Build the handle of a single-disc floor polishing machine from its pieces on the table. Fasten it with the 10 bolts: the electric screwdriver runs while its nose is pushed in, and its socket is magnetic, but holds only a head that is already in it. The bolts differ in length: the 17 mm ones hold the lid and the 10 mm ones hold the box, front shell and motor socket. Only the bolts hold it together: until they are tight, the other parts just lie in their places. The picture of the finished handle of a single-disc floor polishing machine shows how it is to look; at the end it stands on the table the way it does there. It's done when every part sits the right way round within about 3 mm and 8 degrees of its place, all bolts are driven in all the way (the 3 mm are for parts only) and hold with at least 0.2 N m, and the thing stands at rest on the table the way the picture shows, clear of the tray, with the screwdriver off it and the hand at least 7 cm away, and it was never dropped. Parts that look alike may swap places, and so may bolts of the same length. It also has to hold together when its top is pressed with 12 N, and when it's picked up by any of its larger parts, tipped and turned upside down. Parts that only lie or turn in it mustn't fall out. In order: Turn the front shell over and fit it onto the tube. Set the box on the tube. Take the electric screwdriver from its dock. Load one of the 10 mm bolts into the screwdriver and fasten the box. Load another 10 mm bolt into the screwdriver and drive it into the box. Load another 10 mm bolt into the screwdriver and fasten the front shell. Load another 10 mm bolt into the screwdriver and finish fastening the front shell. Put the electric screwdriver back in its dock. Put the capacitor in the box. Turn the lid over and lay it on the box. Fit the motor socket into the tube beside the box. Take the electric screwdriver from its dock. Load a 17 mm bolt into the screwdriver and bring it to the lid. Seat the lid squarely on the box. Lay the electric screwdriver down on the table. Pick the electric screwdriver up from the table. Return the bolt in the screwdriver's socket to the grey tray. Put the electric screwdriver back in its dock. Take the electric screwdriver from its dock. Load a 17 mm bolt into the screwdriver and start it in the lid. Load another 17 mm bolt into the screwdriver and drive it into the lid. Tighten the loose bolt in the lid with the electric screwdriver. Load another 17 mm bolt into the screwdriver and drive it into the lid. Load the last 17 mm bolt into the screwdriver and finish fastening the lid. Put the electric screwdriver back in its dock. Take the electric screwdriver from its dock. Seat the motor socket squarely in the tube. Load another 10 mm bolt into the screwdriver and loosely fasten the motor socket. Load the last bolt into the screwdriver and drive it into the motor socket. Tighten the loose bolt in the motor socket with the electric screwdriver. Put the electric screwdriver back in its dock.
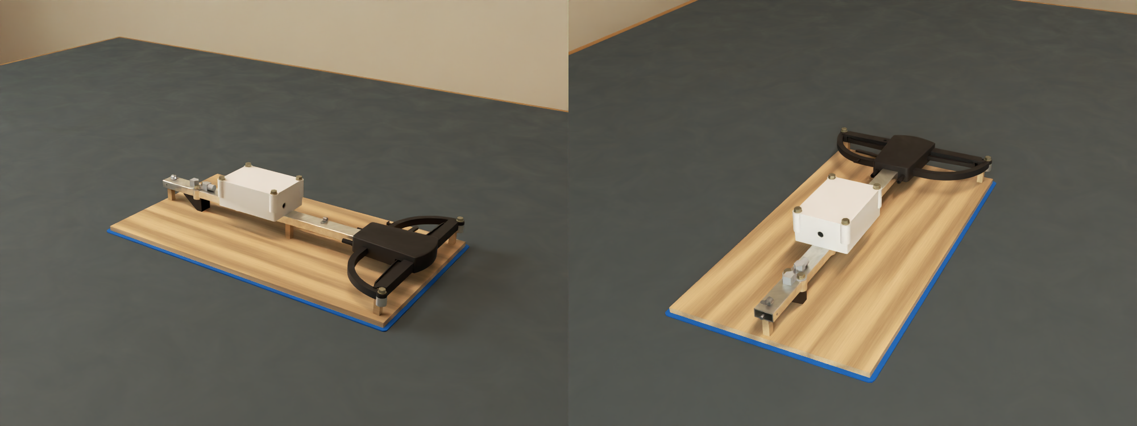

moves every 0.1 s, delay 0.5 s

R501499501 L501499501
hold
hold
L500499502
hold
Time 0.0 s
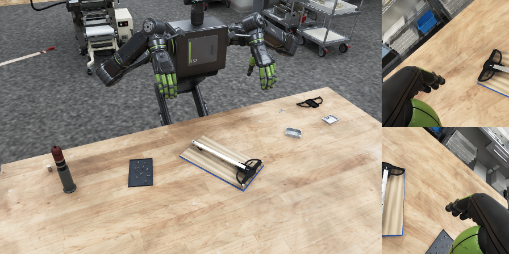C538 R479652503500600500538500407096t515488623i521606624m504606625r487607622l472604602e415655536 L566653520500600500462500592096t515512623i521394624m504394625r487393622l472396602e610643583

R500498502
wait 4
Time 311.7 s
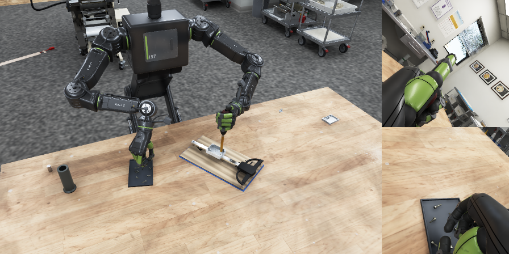C538 R458722468519598494462502407000t518538604i519557606m506544571r490540563l479539557e382665513 L518668479408487463462514591000t568406580i521462574m505468567r489470566l471456575e574670589

R500504501500500500500r500500501
R500504501
Rt500498502
hold
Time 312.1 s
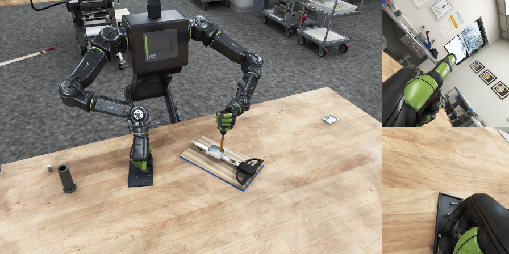C538 R458729469520598497483500401002t518535606i518560608m506543574r490540565l479539559e379667514 L518668479408487463462514591000t568406580i521462574m505468567r489470566l471456575e574670589

hold
Rt500498503
R499503502
R498502502i500499500
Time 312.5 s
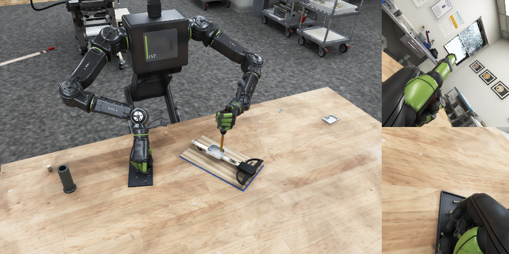C538 R458730469521598497483500401002t518535605i518560608m506543574r490540566l479539559e379667514 L518668479408487463462514591000t568406580i521462574m505468567r489470566l471456575e574670589

Rt500500501i500498499m500500499
Rt500503499i501496498m500500497r500500498l500500498
Rr500500497l501500497
Rt500504499i501496499m500500497r500500497
Rt500504499i500497499m500500497r500500497l501501497
R500500502i500497499m500500497r500500497
R500500502t500503500m500500497r500500497l500500498
Ri500497500m500500497r500500497l500500498
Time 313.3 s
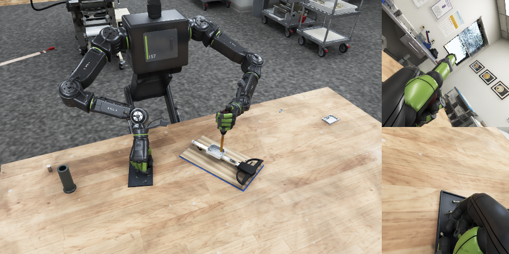C538 R458730469521598497483500401000t518537605i519557606m507543572r490540564l479539558e379667515 L519668479408487463462514591000t568406580i521462574m505468567r489470566l471456575e574670589

Rt500502500m500500497l500500498
Rt500503499i501496499m500500497r500501497l500501498
Rl500501498
Rt500504499m500501498
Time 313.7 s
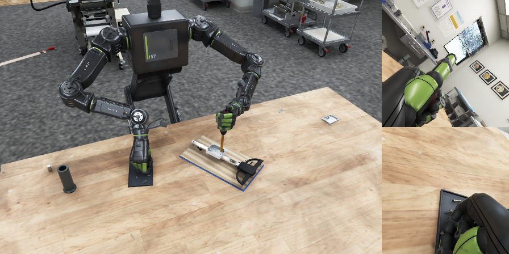C538 R458730469520598497483500401000t518540604i519554605m507543569r490540561l479540555e379667515 L518668479408487463462514591000t568406580i521462574m505468567r489470566l471456575e574670589

Rr500501499l500501499
R500500501m500501499
R500498501i500496498m500501499r500501499
R500496501r500501499
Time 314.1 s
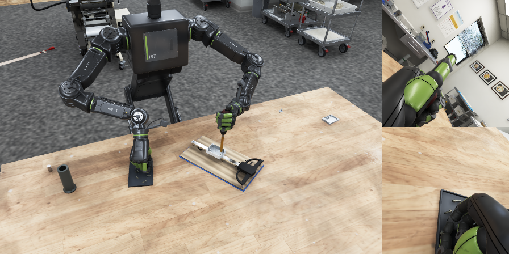C538 R458730469520598497483500401000t518540604i519554606m507543565r490541558l479541552e379667515 L518668479408487463462514591000t568406580i521462574m505468567r489470566l471456575e574670589

R500494501i500495498
R500490501i501495498r499501499
R499489501t501504498
R499492500t501505497i501495497
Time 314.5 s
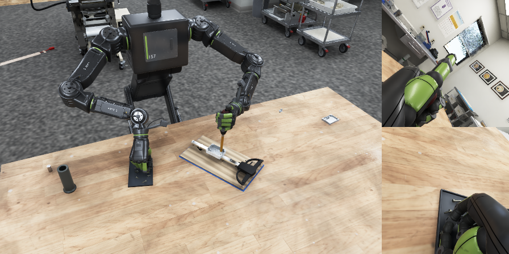C538 R458730469520598497483500401000t518541605i520554606m507545563r490542557l478542551e379667515 L518668479408487463462514591000t568406580i521462574m505468567r489470566l471456575e574670589

hold
hold
hold
hold
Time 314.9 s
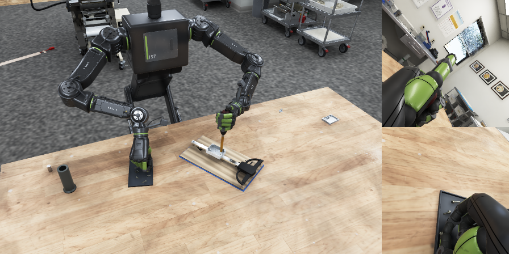C538 R458728469520598497483500401000t518541605i519554607m507545563r490543556l478542551e379666514 L518668479408487463462514591000t568406580i521462574m505468567r489470566l471456575e574670589

hold
hold
hold
hold
hold
